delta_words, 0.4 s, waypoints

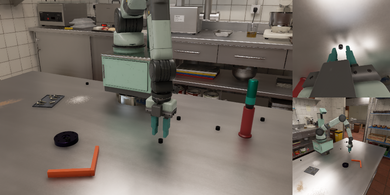R 51 438 797, -1 100 0, -90 -1 44, 30. Camera 480, 0 36 93, 100 0 0

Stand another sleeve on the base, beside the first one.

R right 1 down 3 tipaway 0
